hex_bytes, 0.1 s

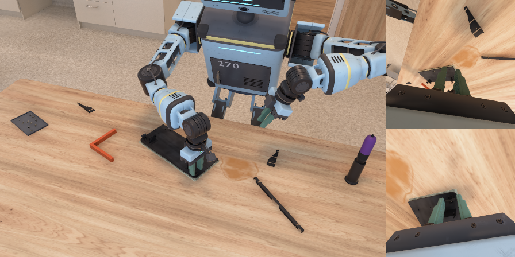R 24 897 830, 1 100 1, -68 2 -73, 29. L 262 760 939, -41 91 9, 16 17 -97, 20. Base. Camera 942, 1 65 76, 100 -1 0

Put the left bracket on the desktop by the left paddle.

8007FF7E7800800800B2081F80881B7EB81C823C7A800800800
